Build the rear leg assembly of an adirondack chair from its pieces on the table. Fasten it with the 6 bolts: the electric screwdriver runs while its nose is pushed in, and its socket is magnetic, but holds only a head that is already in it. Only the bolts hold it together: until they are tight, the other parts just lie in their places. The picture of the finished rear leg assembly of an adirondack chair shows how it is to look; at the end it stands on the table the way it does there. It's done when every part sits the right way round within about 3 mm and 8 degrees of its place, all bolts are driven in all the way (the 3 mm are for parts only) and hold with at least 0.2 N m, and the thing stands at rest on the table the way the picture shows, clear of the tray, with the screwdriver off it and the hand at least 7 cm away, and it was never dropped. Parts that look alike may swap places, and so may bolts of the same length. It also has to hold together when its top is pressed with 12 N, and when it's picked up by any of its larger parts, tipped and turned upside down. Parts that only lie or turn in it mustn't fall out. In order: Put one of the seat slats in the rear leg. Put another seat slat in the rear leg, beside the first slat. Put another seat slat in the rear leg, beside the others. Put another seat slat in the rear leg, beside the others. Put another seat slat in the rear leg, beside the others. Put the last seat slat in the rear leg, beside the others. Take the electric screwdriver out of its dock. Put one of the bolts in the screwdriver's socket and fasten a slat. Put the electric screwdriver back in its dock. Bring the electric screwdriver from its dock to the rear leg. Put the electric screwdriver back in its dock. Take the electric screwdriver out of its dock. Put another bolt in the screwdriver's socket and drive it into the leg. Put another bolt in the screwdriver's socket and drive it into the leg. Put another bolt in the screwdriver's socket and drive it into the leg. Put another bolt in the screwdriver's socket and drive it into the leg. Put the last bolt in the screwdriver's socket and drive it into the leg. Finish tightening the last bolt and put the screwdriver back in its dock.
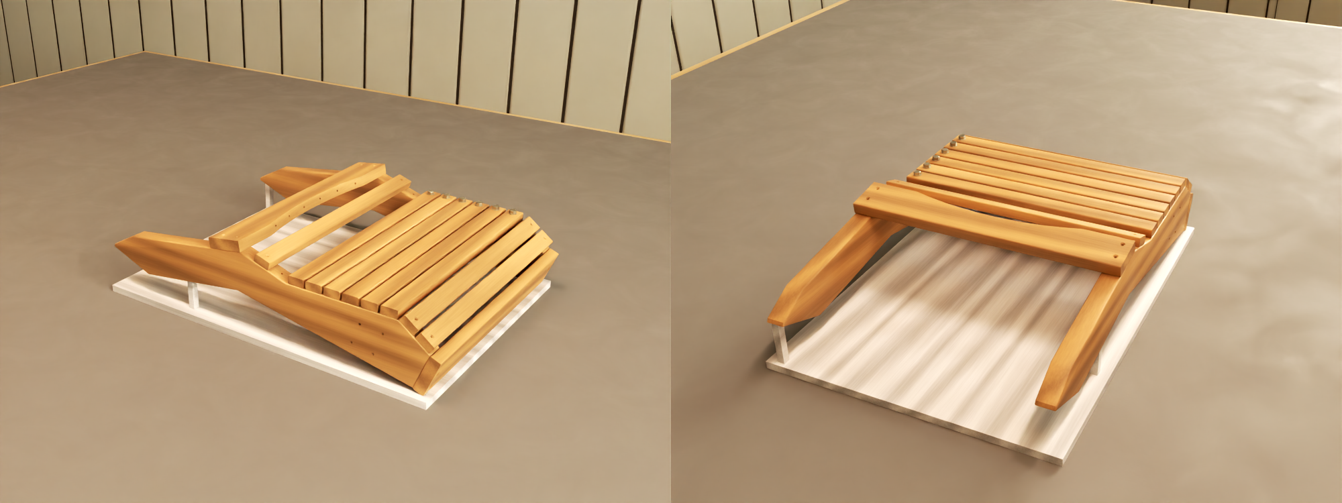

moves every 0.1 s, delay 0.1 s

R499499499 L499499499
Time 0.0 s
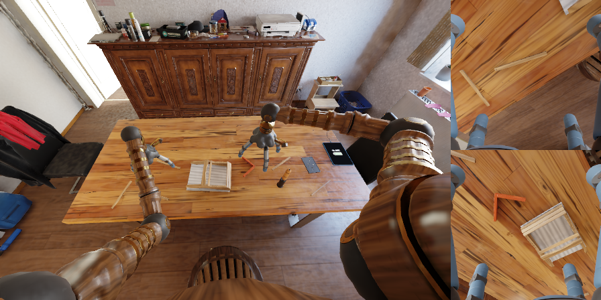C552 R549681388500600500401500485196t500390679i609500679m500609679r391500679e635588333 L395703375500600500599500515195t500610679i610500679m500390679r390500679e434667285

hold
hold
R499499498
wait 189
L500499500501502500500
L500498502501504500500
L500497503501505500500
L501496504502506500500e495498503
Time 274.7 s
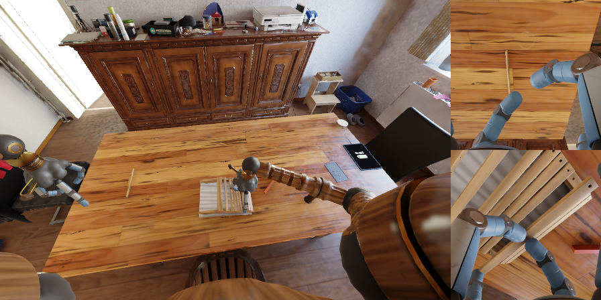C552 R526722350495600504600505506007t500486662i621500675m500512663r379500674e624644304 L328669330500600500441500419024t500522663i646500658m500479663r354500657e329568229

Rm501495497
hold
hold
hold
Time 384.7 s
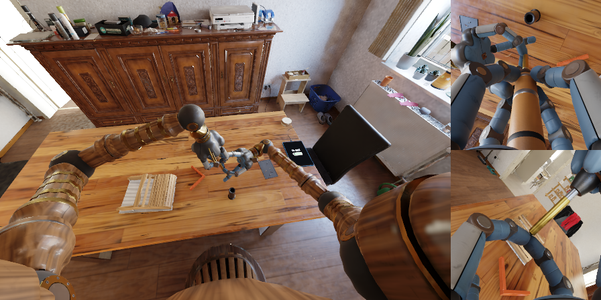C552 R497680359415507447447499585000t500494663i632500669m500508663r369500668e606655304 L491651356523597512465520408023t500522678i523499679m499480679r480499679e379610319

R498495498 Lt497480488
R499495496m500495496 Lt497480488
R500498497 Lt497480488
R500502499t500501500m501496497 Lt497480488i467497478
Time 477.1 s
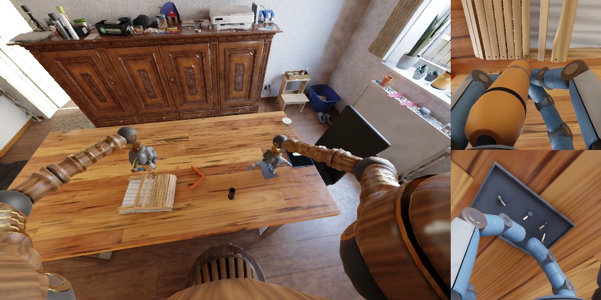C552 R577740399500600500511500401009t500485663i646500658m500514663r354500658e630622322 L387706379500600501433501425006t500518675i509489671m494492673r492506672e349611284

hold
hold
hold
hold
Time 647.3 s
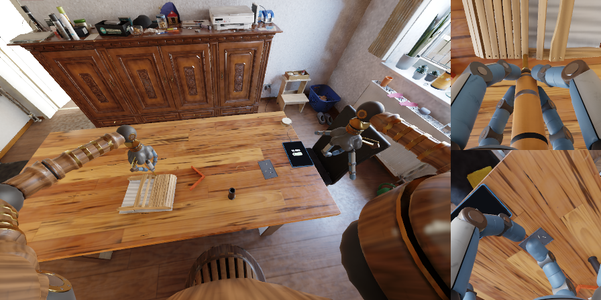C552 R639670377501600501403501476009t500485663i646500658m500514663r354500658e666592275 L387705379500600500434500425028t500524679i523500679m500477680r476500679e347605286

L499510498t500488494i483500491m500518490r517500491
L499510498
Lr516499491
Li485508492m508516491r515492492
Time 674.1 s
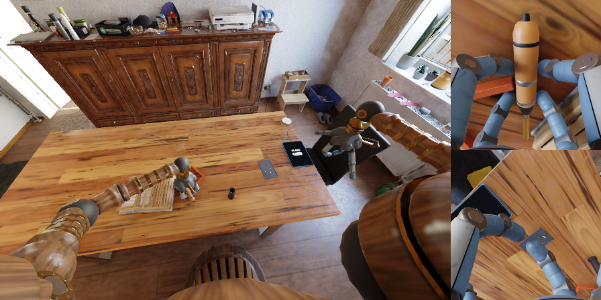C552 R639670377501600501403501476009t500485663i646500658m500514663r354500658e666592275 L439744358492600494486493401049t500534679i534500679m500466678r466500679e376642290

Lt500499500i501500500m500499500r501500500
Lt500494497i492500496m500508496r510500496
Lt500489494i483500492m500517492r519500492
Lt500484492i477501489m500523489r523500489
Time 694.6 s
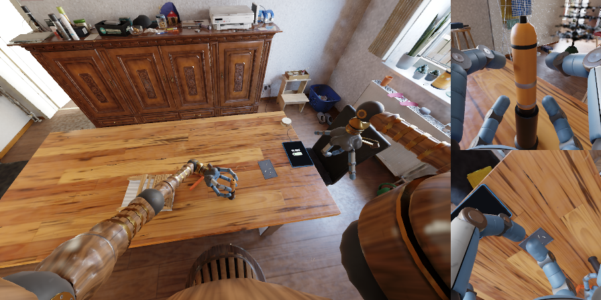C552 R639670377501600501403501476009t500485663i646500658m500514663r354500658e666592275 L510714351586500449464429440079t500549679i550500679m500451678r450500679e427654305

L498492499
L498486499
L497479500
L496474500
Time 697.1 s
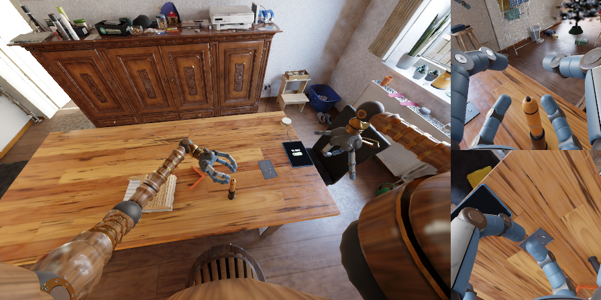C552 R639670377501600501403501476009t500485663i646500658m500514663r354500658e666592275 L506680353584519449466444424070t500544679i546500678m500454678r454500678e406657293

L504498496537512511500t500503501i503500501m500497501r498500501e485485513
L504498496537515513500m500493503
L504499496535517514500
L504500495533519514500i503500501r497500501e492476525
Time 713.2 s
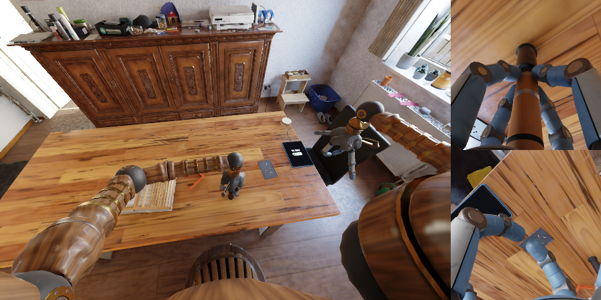C552 R639670377501600501403501476009t500485663i646500658m500514663r354500658e666592275 L511718351500600500405500468024t500525678i522500679m499482679r479500678e412635320

L499475498
L499471499r530497480
L499466500e499486510
L497461499500499500500
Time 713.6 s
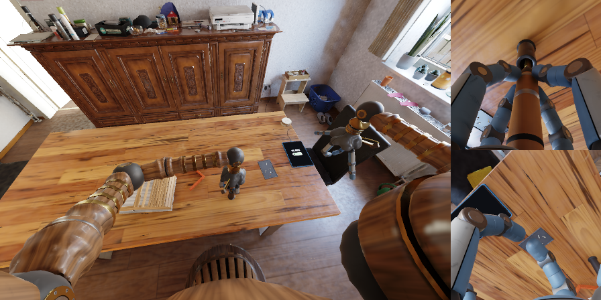C552 R639670377501600501403501476009t500485663i646500658m500514663r354500658e666592275 L510708351500600500405500468024t500525678i522500679m500482679r479500678e410632322

L492457498500497499500
R498500499500499500500 L485456495500493498500e483490501
R495502499500498500500 L474458491501488497500i465500477
R490506500500495500500 L464461489501483496500
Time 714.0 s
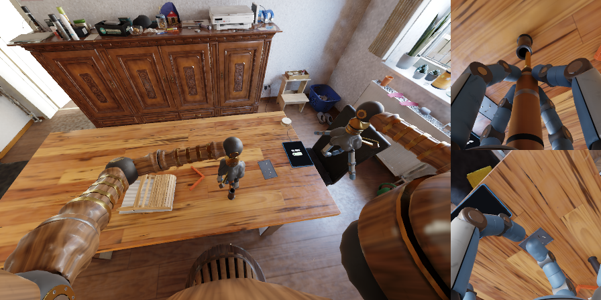C552 R639670377500600500403501476009t500485663i646500658m500514663r354500658e665592275 L507690350502600501407502463024t500525678i522500679m500482679r479499678e405627324

R485511502500492500500 L458463490501479494500e459503477
R482516505501489499500 L455464491501477493500e452489480
R479521508501486499500 L452466490500477493500e450486476
R476524508500484500500 L451466490499477493500e450486471
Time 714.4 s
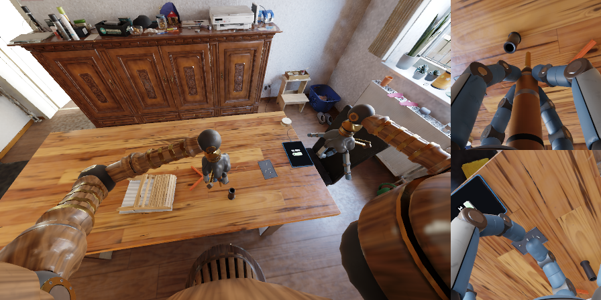C552 R633675378501600501407501464009t500485663i646500658m500514663r354500658e664595278 L491674347510599506423511437024t500525678i522500679m500482679r479499678e386626314

R475525508500484500500 L452466489499476493500e451483469
R476525507501484500500 L454468489498477493500
R475525506501484500500 L460471491498481493500e468498465
R475525506500484500500 L468476493498485494500
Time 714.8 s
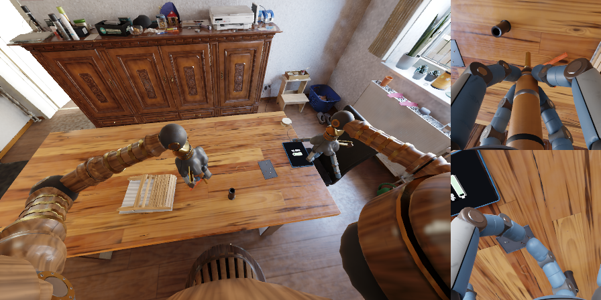C552 R623687382500600500418501442009t500485663i646500658m500514663r354500658e661600286 L471659342519598510451518414024t500525678i522500679m500482679r479499678e365621299

R475525508500484500500 L478483496498489497500
R475525509501484500500 L487490498499493498500
R476525509501484500500 L494495499
R476524508501484500500
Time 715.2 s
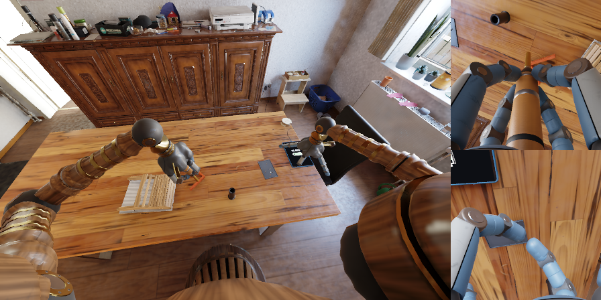C552 R612699386500600500435500424009t500485663i646500658m500514663r354500658e657605294 L461651341523596513469520407024t500525678i522500679m500482679r479499678e358622289

R475523507501484500500
R475523507501484500500e486508522
R476524508501485500500 Lm500529481
R477525509501485500500 Lt499480489i465500476m500529482
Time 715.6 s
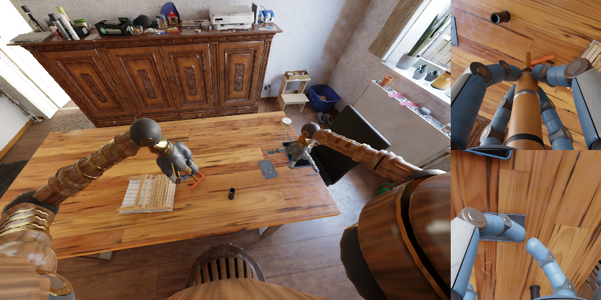C552 R601710390500600500456500410009t500485663i646500658m500514663r354500658e651609302 L461651340523596512469519407024t500525678i522500679m500482679r479499678e358622288

R476526508501485500500 Lt499480489
R476526507501485500500 Lt499480489
R476527507501485500500 Lt499480489
R477526507501486500500 Lt499480489
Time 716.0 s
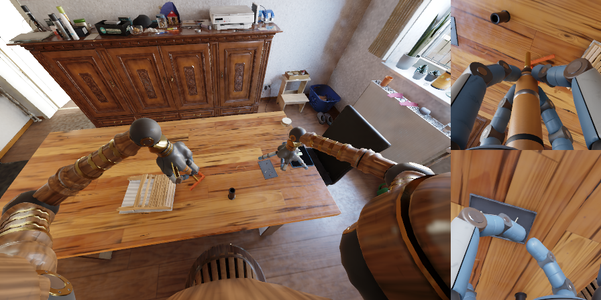C552 R590724395500600500482500402009t500485663i646500658m500514663r354500658e641615313 L461651340523596512469519407024t500525678i522499679m500482679r479499678e358622289

R478526506501486500500 Lt499480489i465501476
R480524505501487500500 Lt499480489
R482521504500489500500 Lt499480489
R485516503501491500500 Lt499480489
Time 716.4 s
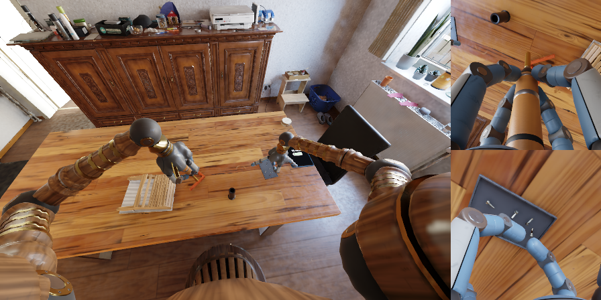C552 R581735397499600500503500400009t500485663i646500658m500514663r354500658e633620319 L461651340523596512469519407023t500525678i522500679m500482679r479499678e358622288

R489511502501494500500 Lt499480489
R493506500501496500500 Lt499480489
R497502500 Lt499480489
Lt499480489
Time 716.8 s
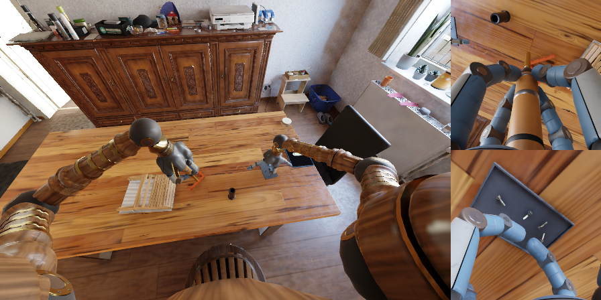C552 R577740398499600500511500401009t500485663i646500658m500514663r354500658e630622321 L461651340523596512469519407023t500525678i522500679m500482679r479499678e358622288

Lt499480489
Lt499480489
Lt499480489
Lt499480489i465500476
Lt499480489
Lt499480489
Lt499480489
Lt499480489
Lt499480489
Lt499480488
Lt499481488
Lt499481488
Lt499481489
Lt499481489
Lt499481489
Lt499481489
Lt499481489r530497480
R500501500e495498505 Lt499481489
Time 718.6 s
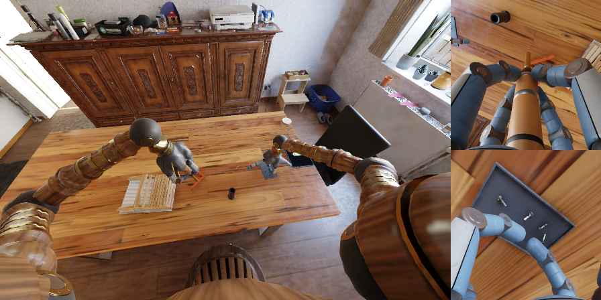C552 R577740399499600501511501401009t500485663i646500658m500514663r354500658e630622321 L461651340523596512469519407023t500525678i522499679m500482679r479499678e358622288

R501505502 Lt499481489
R503509503 Lt499481489
R504514504 Lt499481489
R504513505 Lt499481489
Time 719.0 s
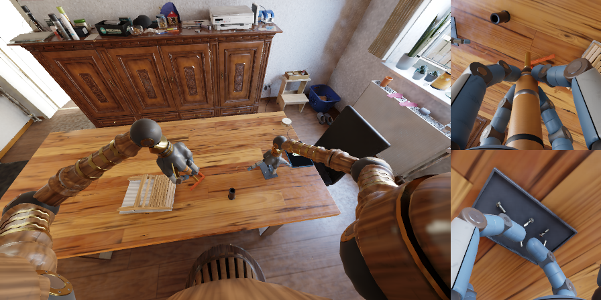C552 R578744400499600500511500401009t500485663i646500658m500514663r354500658e628623322 L461652340523596512469519407023t500525678i522499679m500482679r479499678e358622288

R502510503 Lt499481489
R500506502 Lt499481489i464501475
R499503502 Lt499481489
R500501502 Lt499481489
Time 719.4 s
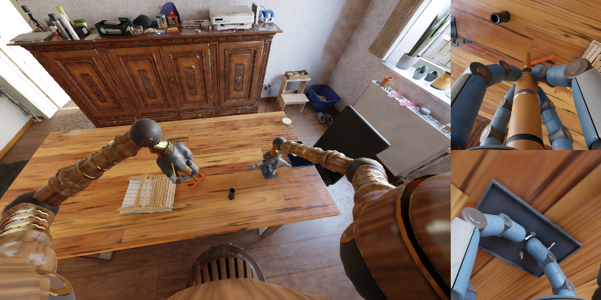C552 R579749402499600500511500401009t500486662i646500658m500514662r354500658e625625323 L461652340523596512469519407023t500525678i522499679m500482679r479499678e358622288

R500501501 Lt499481489
R499501500m499501501 Lt499481489
Lt499481489
Rt500504501m500496501 Lt499481489
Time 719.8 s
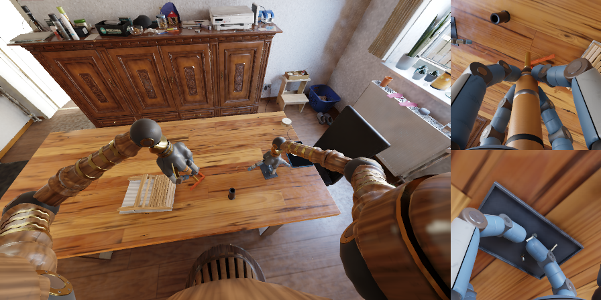C552 R579749403499600500511501401008t500486662i646500658m500514662r354500658e624626324 L461652340523596512469519407023t500525678i522500679m500482679r479499678e358622288

R500501499 Lt499481489i464500475
Rt500504501m500496501 Lt499481489
Rt500504501m500496501 Lt499481489
Rt500499500m500500501 Lt499481489
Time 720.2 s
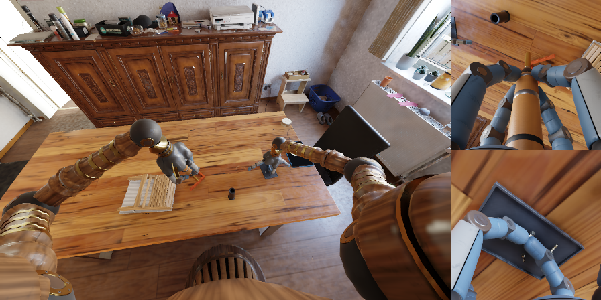C552 R579749403499600501511501401000t500491662i646500658m500509662r354500658e624626324 L461652340523596512469519407023t500525678i522499679m500482679r479499678e358622288

Rt500502499i499500501m500497498r501500501 Lt499481489
Rt500502498i496500504m500496497r504500504 Lt499481489
R500499499t500503499i494500505r506500505 Lt499481489
R500496498t500503498i492500506m500495497r508500506 Lt499481489
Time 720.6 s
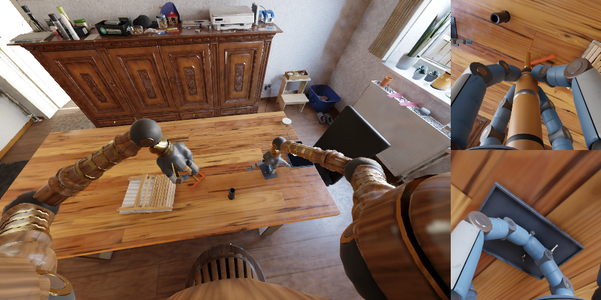C552 R579749403499600501511501401000t500492662i644500660m500508662r357500660e624626324 L461652340523596512469519407023t500525678i522499679m500482679r479499678e358622288

R499492496t500504498i492500506m500494496r508500506 Lt499481489
R498487494t500504497i492500506m500493495r508500506 Lt499481489r531497479
R497484491i492500505r508500505 Lt499481489
R496485490t500503498i492500505m500494496r508500505 Lt499481489
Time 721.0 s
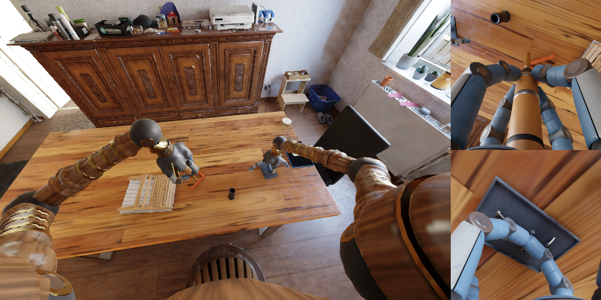C552 R578745401499600501511501401000t500493662i634500667m500507662r366500667e626624323 L461652340523596512469519407023t500525678i522499679m500482679r479499678e358622288

R496488491t500502498i493500504m500496497r507500504 Lt498481489
R497492494 Lt498481489
Ri499500501r501500501 Lt498481489
Ri501500499r499500499 Lt498481489
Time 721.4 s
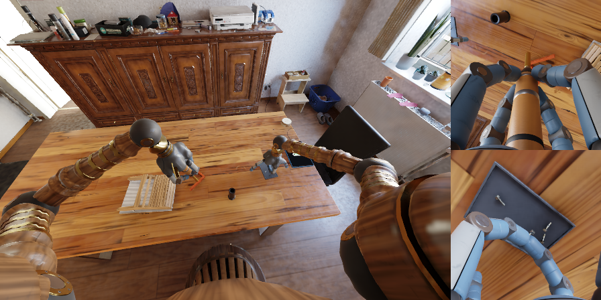C552 R577741399499600501511501401000t500493662i626500672m500507662r374500672e630622321 L461652340523596512469519407023t500525678i522499679m500482679r479499678e358622288

Ri502500499r498500499 Lt498481489
Rt500502499 Lt498481489
Ri502500499r498500499 Lt498481489
Lt498481489
Lt498481489
Lt498481489
Lt498481489
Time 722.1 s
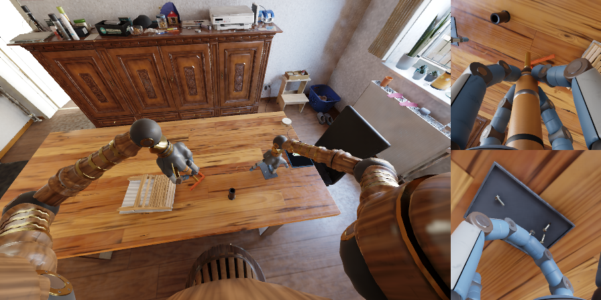C552 R577741398499600501511501401000t500493662i629500671m500507662r371500671e630622321 L461652340523596512469519407023t500525678i522499679m500482679r479499678e358622288

Lt498481489
Lt498481489
Lt498481490
Lt498481490
